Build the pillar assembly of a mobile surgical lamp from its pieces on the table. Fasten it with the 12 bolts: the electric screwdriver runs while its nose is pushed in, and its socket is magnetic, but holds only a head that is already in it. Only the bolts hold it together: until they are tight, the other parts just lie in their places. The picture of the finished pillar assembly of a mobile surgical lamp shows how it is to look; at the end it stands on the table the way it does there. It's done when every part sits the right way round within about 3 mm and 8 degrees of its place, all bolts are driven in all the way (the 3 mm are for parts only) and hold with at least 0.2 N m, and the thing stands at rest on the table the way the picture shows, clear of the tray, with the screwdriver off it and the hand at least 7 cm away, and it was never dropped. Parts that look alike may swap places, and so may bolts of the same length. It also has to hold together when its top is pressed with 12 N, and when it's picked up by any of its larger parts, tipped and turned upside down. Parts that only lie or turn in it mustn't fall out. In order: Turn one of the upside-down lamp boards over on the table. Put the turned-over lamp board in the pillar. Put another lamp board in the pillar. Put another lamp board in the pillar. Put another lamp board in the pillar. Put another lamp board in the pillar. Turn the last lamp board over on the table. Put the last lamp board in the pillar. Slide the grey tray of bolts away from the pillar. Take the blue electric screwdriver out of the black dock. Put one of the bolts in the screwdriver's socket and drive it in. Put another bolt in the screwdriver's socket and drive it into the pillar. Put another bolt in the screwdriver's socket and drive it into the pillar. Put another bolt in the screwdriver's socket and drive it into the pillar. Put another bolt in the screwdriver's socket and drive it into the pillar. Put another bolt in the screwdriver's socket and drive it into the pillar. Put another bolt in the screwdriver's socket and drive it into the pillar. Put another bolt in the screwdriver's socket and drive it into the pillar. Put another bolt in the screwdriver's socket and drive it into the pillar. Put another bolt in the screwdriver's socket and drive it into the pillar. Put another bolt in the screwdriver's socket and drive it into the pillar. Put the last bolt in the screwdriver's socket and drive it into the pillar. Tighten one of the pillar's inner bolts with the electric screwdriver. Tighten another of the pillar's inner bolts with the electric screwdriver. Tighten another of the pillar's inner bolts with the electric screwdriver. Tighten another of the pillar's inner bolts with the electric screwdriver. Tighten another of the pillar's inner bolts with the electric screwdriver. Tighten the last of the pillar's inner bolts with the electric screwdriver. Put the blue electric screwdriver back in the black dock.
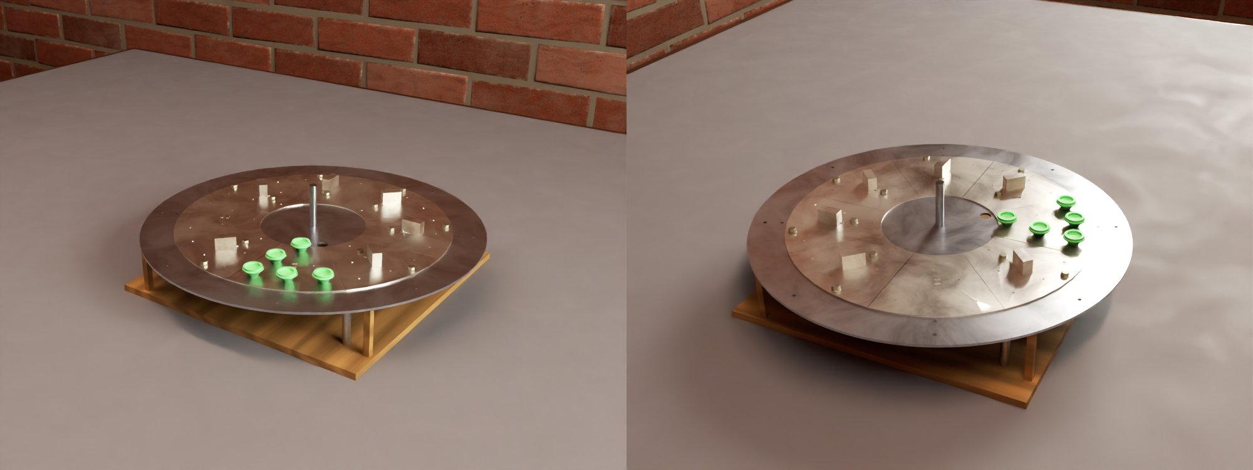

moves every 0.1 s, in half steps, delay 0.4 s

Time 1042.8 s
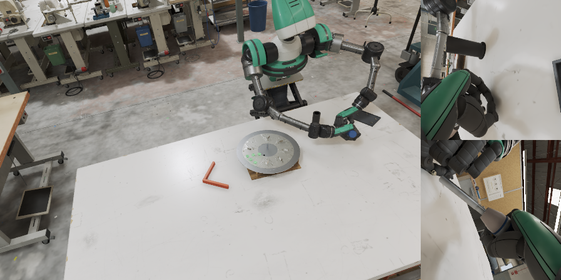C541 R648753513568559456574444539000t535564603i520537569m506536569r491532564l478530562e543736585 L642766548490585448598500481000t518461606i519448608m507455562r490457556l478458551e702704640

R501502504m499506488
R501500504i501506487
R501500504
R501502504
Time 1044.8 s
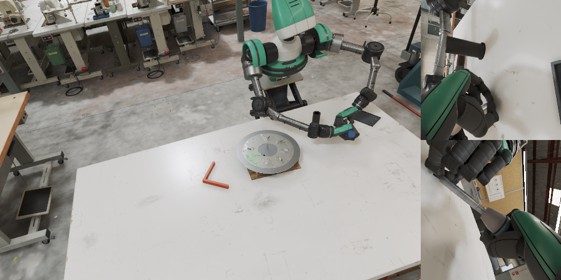C541 R648756516568559456574444539000t535564603i520537569m506536569r491532564l479530562e542738586 L642766549490585449598500481000t519461606i519448607m507456565r490458558l479459553e702704640

Rm500506488
Lt501496498
hold
Lt501495497i500505497m500499499r500499499
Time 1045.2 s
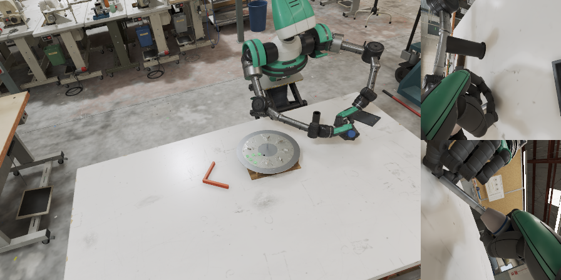C541 R648755515568558455574445539000t535564603i520537569m506536569r491532564l479530562e542738586 L642766548490585448598500481000t517460606i520448608m506456565r490457558l478459552e702704640

Li501506497m500499498l500500499
Lr500499498l500499498
Lm500500498
Lt501494497
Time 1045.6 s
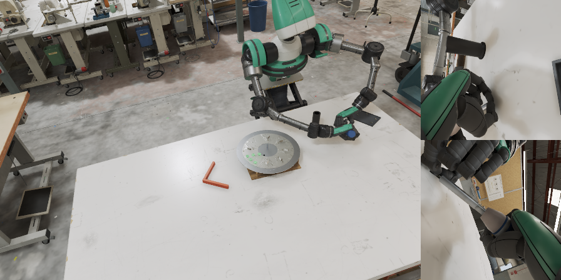C541 R648755515568558455574445539000t535564603i520537569m506536569r491532564l479530562e542738586 L642766548490585448598500481000t517460606i520448608m507456566r490458559l478459553e702704640

hold
L501504502t501496498i500504498
Lt500499499i500501499
Lt500501500i500499500
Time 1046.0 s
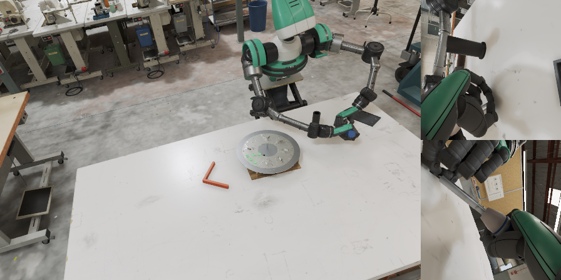C541 R648755515568558455574445539000t535564603i520537569m506536569r491532564l479530562e542737586 L642766548490585448598500481000t517460606i520449608m507455563r490457557l478458551e702704640

Lt500502500
L500504503t500503500i500498500
Rr500510490 Lt500503500i500497501
Lt500504500i500492501m500500503r500501502l500501501
Rm499506488r499510490 Lt500502500i499490501m500500506l501502503
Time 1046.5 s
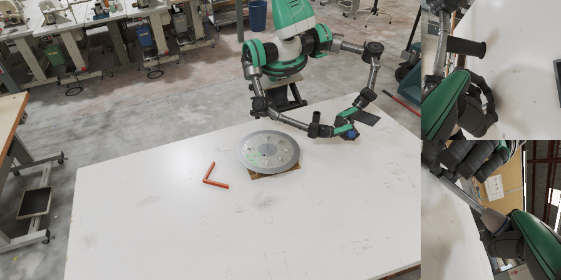C541 R648755515568559455574445539000t535564603i520537569m506536569r491532564l479530562e542737586 L642766548490585448598500481000t517461606i520448607m507455563r490457557l478458551e702704640

Li498490502m499500506r500502506l501503504
Li497492502m499500506r500500504l501501505
Li497495502m500501505r500501503
Lm500500502r500500502l500500503
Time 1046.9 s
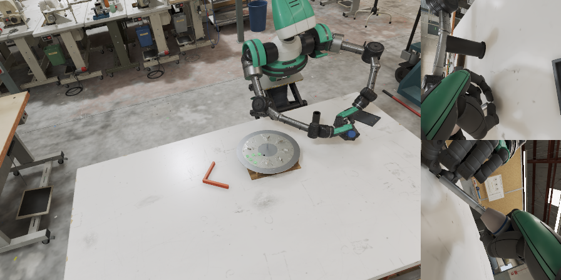C541 R648755515568559455574445539000t535564603i520537569m506536569r491532564l479530562e542737586 L642766548490585448598500481000t517465606i520445606m507456565r490458558l478459552e702704640

R499496498m500507488 Lt501498500i500501500m500500502r500501503l500500502
R495488488 Lt501496499i501504499m500500499r500500501l501500500
R492480478 Lt501494498i501506498m500500497r500500497l501500497
R482474468498502501500
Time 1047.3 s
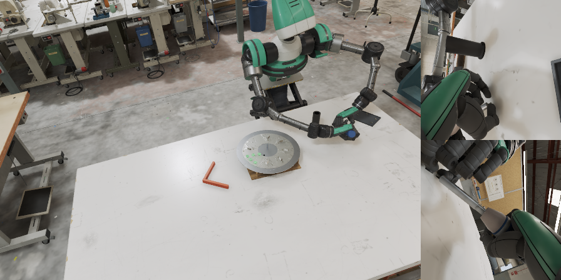C541 R648755515568559455574445539000t535564603i520537569m505536569r491532564l479530562e542737586 L642766548490585448598500481004t517465606i518437607m506456573r490459563l479461558e702704640

R471470465495504504500 L501496502500498500500m500500497
R457464463494504505500m501506488l500509488e472480482 L501482504501490502500m500500497r500500497l500500498e506484508
R448462468491504505500 L502470506503476503500t499506502i499498502m500500502r500500505l499500503
R445460468491504505500 L507478512504458505500l500500504
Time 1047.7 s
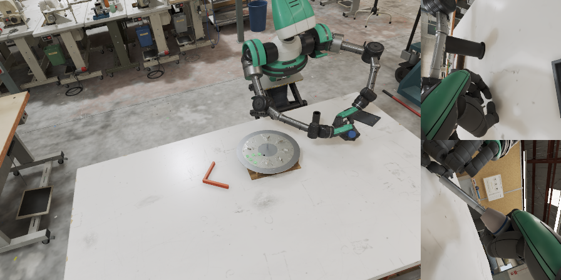C541 R646752511568558455574445539000t535564603i520537569m505536569r491532564l479530562e543736585 L642766548490585449598500481000t518461605i519442606m506456571r490459562l479461557e702705640

R446462469491504505500l500509487 L513492515507444505500m500500502
R450464471491504505500 L512498518508440506500t500502501i500499501m500500502l500500502
R454470473492504506500e468482490 L510496518506442508500m500500502
R454472473492504506500 L508498516506444508500m500500502
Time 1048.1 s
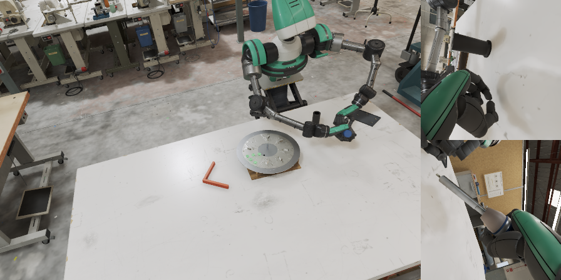C541 R635744503564557449577450540000t535564603i520537569m506536569r491532564l478530562e536732581 L643763550497586449600502498000t517463606i518441607m506456571r491460565l479461558e705701644

R450472474491504505500 L510498515506444508500m500500502e507514521
R448470475491506505500 L511498514506442508500
R444472476489506506500 L516498516508436506500
R438472476485506507500m500506488r498510490 L514496514506430508500
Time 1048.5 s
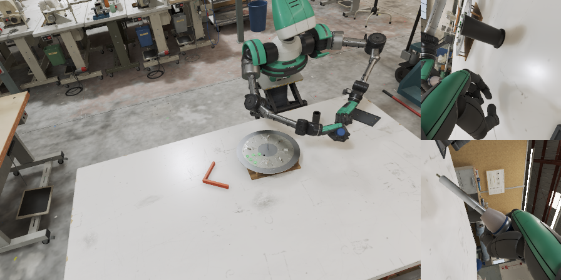C541 R625738496560556443580455541000t535564603i520537569m506536569r491532564l478530562e530728579 L647763553514589456591506540002t517465606i518440608m506457573r491460566l478461560e707695649

R432478478484508508500e457488504 L516498516506426508500
R435478481482510510500 L517498514506426508500
R433478482482510510500 L518496516506426508500
R431482482482510510500 L518500519505428509500
